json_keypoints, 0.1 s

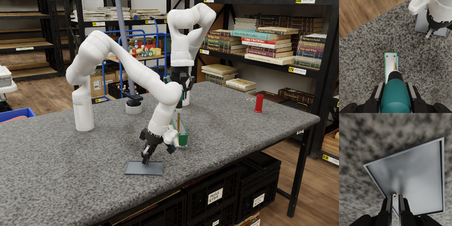R 557 -257 30, -29 -18 -94, 53 -85 0, 10. L 514 -60 255, 0 0 -100, -47 -88 0, 36. Camera 1412 -773 628, -75 55 -37, 59 81 1
{"right": {"points": [591.2, -235.4, 143.3, 548.7, -244.3, 30.4, 564.7, -269.6, 30.4]}, "left": {"points": [513.8, -59.7, 374.8, 500.3, -84.7, 254.9, 526.8, -34.8, 254.8]}}

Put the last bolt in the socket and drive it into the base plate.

{"right": {"points": [590.2, -235.2, 140.3, 549.1, -246.2, 27.4, 562.4, -267.3, 27.4]}, "left": {"points": [513.7, -59.9, 375.8, 502.5, -80.7, 255.9, 524.5, -39.2, 255.8]}}
